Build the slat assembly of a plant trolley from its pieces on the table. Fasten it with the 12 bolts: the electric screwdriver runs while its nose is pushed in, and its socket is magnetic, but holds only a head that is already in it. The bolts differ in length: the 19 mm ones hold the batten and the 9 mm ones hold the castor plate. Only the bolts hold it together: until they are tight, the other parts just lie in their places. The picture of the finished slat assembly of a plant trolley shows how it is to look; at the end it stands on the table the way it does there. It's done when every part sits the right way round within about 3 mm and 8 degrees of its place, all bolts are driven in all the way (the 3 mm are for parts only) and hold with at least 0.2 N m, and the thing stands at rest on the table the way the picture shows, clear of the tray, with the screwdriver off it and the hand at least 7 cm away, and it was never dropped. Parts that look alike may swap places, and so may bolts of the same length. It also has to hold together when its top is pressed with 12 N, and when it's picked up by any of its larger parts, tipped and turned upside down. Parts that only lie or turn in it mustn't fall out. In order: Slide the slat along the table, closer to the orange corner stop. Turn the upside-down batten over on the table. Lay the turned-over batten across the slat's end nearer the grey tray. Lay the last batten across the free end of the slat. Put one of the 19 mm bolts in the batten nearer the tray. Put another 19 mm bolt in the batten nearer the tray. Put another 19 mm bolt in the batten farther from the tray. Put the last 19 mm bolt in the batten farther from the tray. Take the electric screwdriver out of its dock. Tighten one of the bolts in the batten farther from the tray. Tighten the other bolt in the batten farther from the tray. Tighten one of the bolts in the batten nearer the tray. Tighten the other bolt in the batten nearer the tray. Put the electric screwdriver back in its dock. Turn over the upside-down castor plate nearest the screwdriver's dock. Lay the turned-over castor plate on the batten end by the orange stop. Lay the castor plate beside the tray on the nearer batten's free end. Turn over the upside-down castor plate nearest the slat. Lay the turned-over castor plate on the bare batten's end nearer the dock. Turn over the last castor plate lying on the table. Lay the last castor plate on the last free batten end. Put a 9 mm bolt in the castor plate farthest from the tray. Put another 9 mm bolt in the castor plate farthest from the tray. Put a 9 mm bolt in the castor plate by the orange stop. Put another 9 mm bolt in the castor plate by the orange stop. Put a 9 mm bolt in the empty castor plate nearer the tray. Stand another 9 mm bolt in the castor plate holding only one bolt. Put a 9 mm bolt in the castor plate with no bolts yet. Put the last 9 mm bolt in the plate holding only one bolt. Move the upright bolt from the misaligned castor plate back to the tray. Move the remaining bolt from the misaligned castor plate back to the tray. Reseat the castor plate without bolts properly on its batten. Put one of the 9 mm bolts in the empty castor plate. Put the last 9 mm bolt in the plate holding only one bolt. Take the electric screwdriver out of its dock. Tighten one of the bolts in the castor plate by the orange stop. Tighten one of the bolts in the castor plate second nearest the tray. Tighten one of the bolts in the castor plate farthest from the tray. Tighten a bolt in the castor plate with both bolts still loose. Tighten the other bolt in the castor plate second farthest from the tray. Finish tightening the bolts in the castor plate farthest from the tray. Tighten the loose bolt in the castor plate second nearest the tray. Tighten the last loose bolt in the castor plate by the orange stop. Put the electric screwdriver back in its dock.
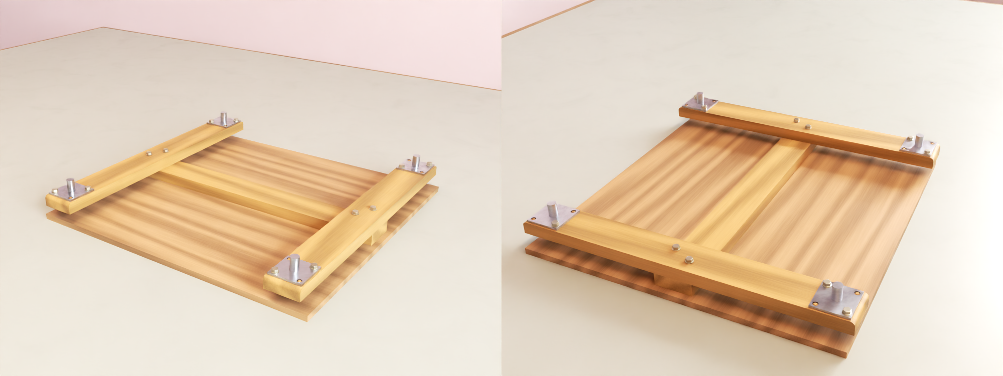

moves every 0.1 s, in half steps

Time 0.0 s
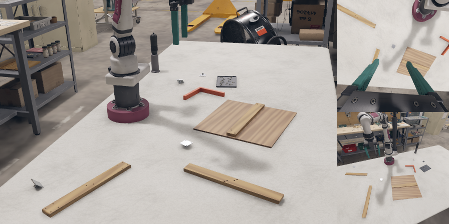C524 R507569538501600501530499595080

hold
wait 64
R507504502500496500500
R514512506500492500496
R527524512500484500500
R542536520500476500493
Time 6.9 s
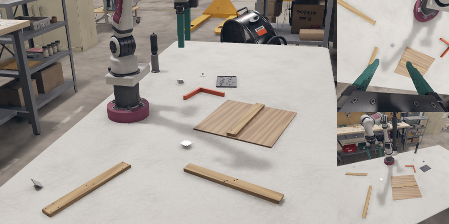C524 R511573540500600501522499598073

R553548527500470500500
R560556531500466500497
R563560535499464498500
R564562536501464497496
R560564538501466497500
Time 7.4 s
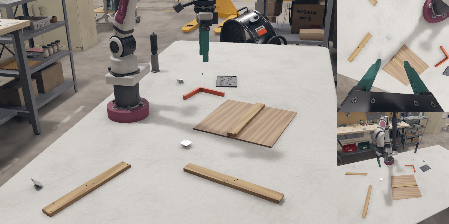C524 R527589549499600501491499600066

R559564540501466497500
R559564540499466498500
R558566538499466498496
R556568539501466497500
R557566541501468497500
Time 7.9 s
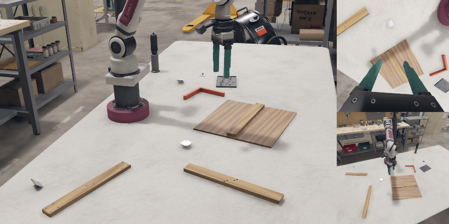C524 R542606560499600501461499592062

R555566541501468497500
R552566544501468497500
R552568544501468497500
R552568544499470498500
R552570544499470498500
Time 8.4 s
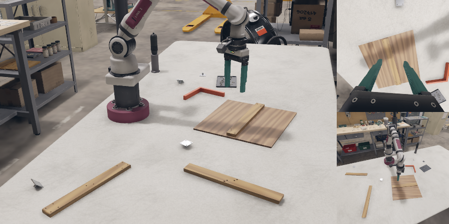C524 R556624572498600500436499577062

R552570544501470497500
R550570545501470497500
R545572544501470497500
R542566539501472496500
R537560537501476496500
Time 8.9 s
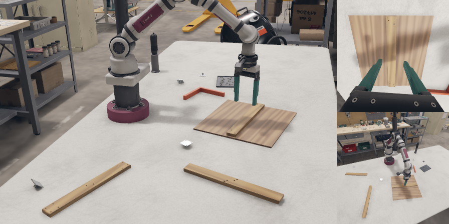C524 R567643584499600500418499558062

R528546529501482497500
R521532521499488498500
R512518511499494498500
hold
hold
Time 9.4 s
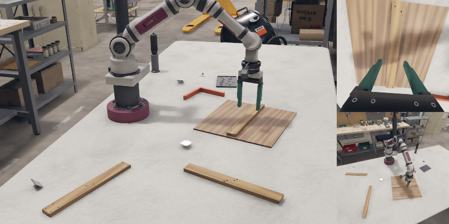C524 R571649588500600500414499551062

hold
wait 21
R500502500500500500503
R497506497
R494514494500500500494
R493522490
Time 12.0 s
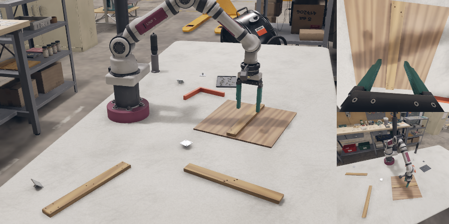C524 R570651587500600500414500551065

R493528490500502500489
R493530492
R496528493
R497524497
R500518500
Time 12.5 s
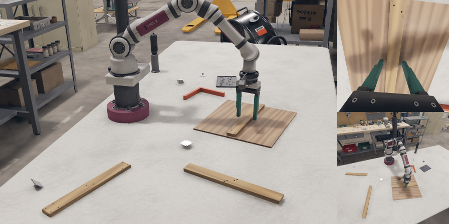C524 R569658585499600501415499552054

R500510500
R500506500
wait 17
R500500500500500500460
R500500500500500500460
R500500500500500500460
hold
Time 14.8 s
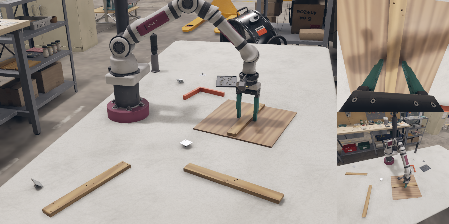C524 R569659585500600500415500552054

hold
R500500500500500500460
R500500500500500500465
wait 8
R498500501
R496498501
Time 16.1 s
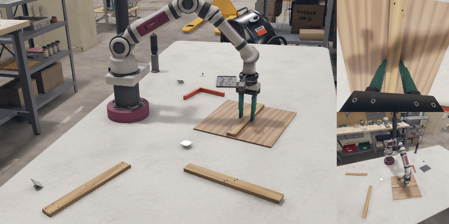C524 R569659585500600500414500552035

R487498506500500500500
R478498511
R469498516
R464500520500498500500
R466500519
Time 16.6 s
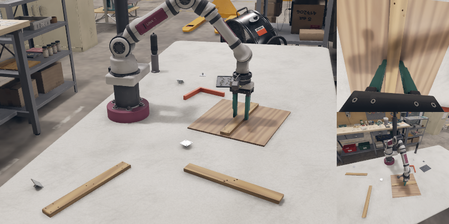C524 R563659588500600500414500552035

R471502515501498502500
R482502510
R489502506
hold
hold
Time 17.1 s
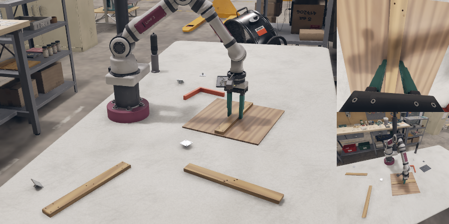C524 R559659590500600500414500551035

hold
hold
hold
R498502501500500500515
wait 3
R502500499
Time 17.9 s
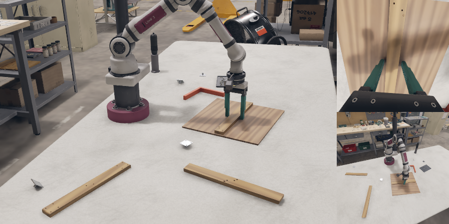C524 R558659590500600500414500551050

hold
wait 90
R500498500
R500490500
R500480500
R497466499500502500500
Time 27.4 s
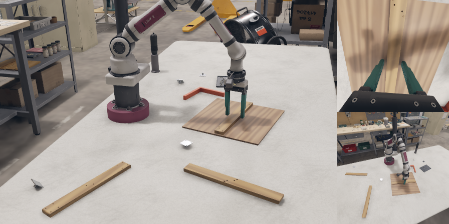C524 R559657590500600500414500551050

R497458497503504501504
R496454495505514503500
R495458491509524503503
R491468484514536504500
R487478479518546505500
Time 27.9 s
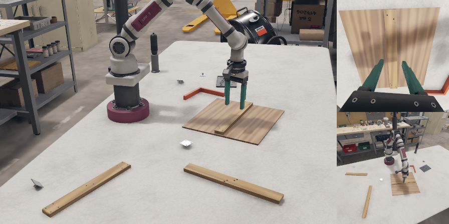C524 R557646588499600507424495565053

R486484477518552505500
R486486477518554505503
R488490476519554507500
R488492476519554507504
R490492476519554507500
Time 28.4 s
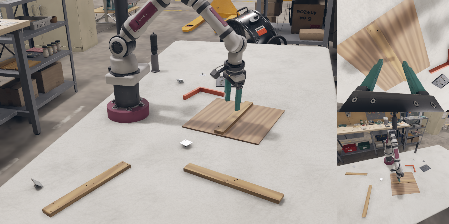C524 R554643582502597525464478591057

R490492476520552504500
R492494475520552504500
R492496475519554507500
R494496475519554507504
R495496472521552506500
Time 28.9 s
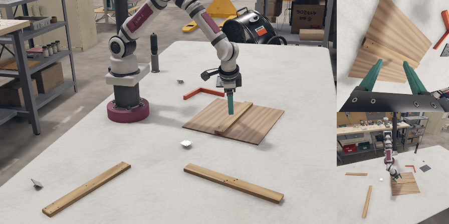C524 R552641575513591539513460591061

R495496470521552506497
R495496470520552504500
R494496468518552505500
R495496466521554506500
R495496464521554506500
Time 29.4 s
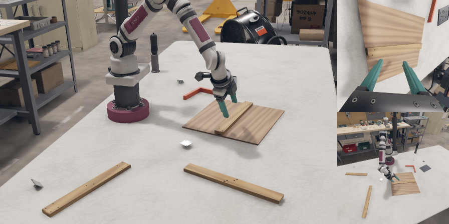C524 R551640566530584545554446565058

R495498464520552504500
R494500462520552504500
R492500463522552504500
R490502461522552504500
R489504459521552502500
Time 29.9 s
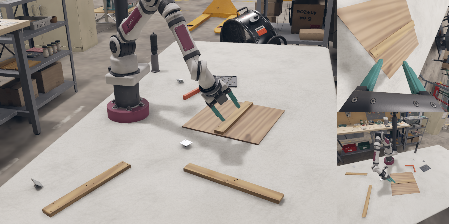C524 R549640556548577543578440519058

R489502457521552502500
R486500456523552501500
R484500455523552501500
R482502451523552501500
R482502451523552501500
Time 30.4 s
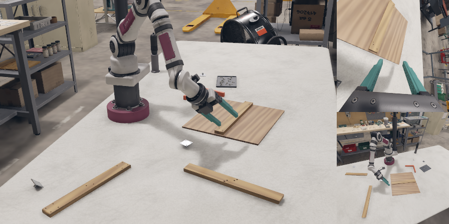C524 R545640544565569531576443468058

R481502452523552499500
R476504451523552499500
R474506450523552499500
R473506448522552497500
R471506448522552497500
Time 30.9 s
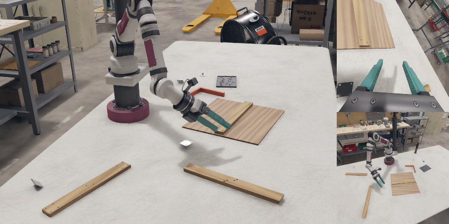C524 R539641530577563511549454426058

R469508447524552497500
R465510448523552495500
R463510449521552493500
R459512450521554493500
R455512449521554493500
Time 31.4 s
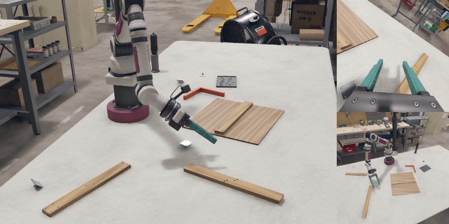C524 R530644516579560486505472404058

R451514450521552493500
R449516451520552491500
R450520453520552491500
R449522459518548490500
R454522468514542491500
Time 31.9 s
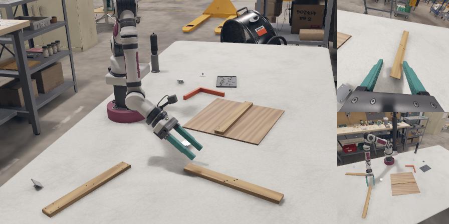C524 R516649504572558463459493409058

R466516477511532494500
R478510484508520498500
R489506493504510499500
R497502497500504500500
hold
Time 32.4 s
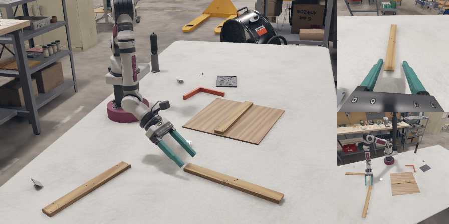C524 R511651500567559454444500417058

hold
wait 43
R501502502500500500503
R503504503
R503508503500500500493
R504514505
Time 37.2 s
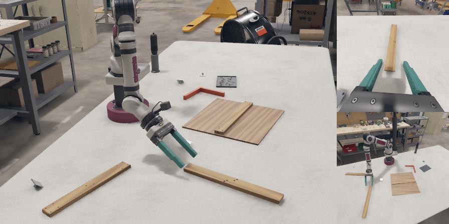C524 R511652500567559454444499417061

R506520506500502500487
R506524506
R504524505
R501520502
R498514501
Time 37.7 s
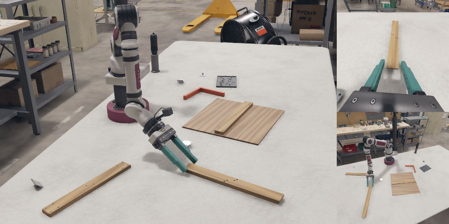C524 R512658502566559453443499418048

R498510501
hold
R500502500
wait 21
R500500500500500500460
R500500500500500500460
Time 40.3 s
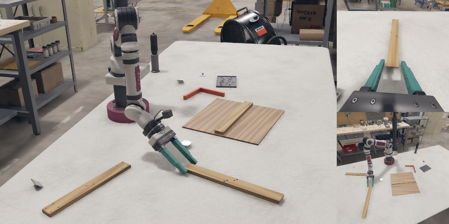C524 R512659502566559453443499418048

R500500500500500500460
R500500500500500500460
hold
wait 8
R500494500
R500482500
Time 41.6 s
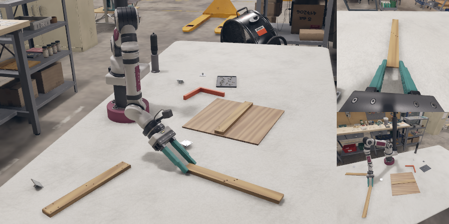C524 R512659502566559453443499418034

R501464497496496501500
R505446494491492505500
R510434491486488509500
R513428489479482513500
R517428486472476517500
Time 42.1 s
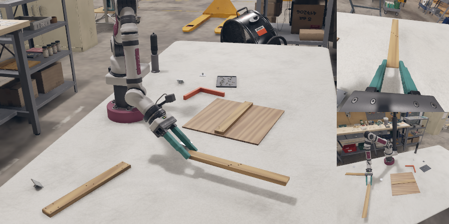C524 R514645500566559454451487414034

R520434483468474518500
R519438481468474518500
R519440481467474521500
R519442481467476521500
R520444483466476519500
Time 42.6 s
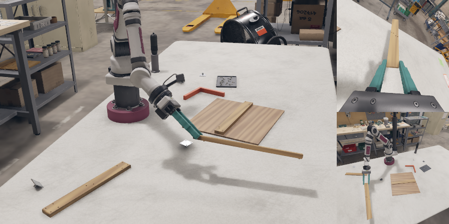C524 R519628496566558452478454414034

R520446483468474518500
R520446483469474520500
R520448483467474521500
R520450483466474519500
R520454483468474518500
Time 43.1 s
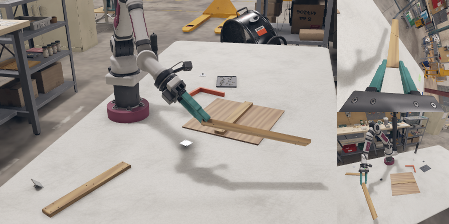C524 R524614492566557451510429430034

R520456483468476518500
R520458485467476521500
R521458487467474521500
R521460487469474520500
R520464485468474518500
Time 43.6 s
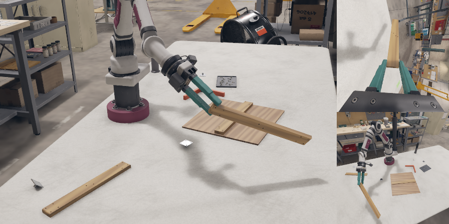C524 R530604488567556451539417459034

R520466483468474518500
R522468483467474521500
R522470485467476521500
R522472485468476518500
R520476485469474520500
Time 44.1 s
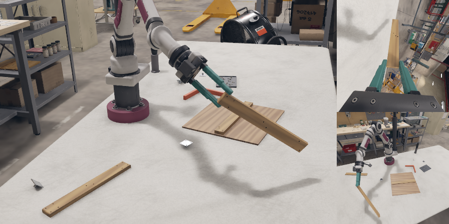C524 R536596484568554450561420496034

R520478485469474520500
R521480487469474520500
R521480487466474519500
R523482486466474519500
R523486486469474520500
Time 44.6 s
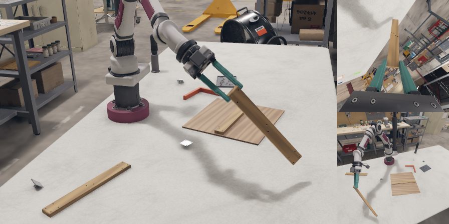C524 R541591480569553451571439535034

R523488486469474520500
R523490486469474520500
R523492486469476520500
R524494488467476521500
R524496488467474521500
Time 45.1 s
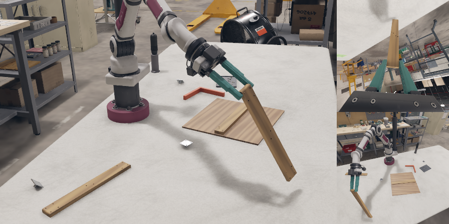C524 R548589477570552452569468565034

R521500487469474520500
R520506490472476517500
R516512491476480516500
R511520494483486512500
R500526500492492509500
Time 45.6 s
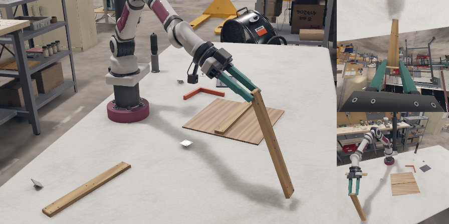C524 R552591474571552453557497582034

R486530509499496509500
R471532520506498513500
R457534530512500517500
R444544541517500522500
R439552545519500526500
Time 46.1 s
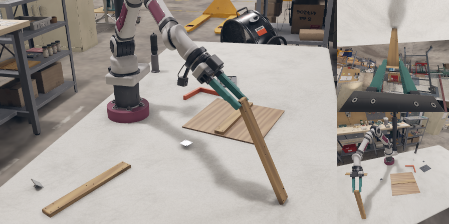C524 R544599480565562457555499583034

R439556545519500528500
R440560542522500529500
R443562539522500529500
R446564536522500529500
R449566533522500529500
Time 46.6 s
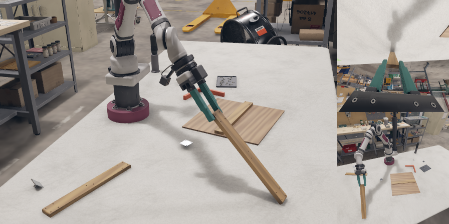C524 R528613491549582469555499583035

R453570532520500529500
R457574530520500529500
R461574529520500529500
R462574527519500528500
R465574523519502528500
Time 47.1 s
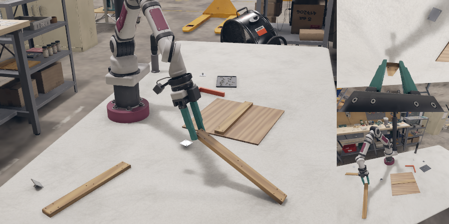C524 R517632498527595483555500583033

R471576522521500527500
R476574516519500526500
R479570513516500524500
R487562511515500522500
R492556507512500519500
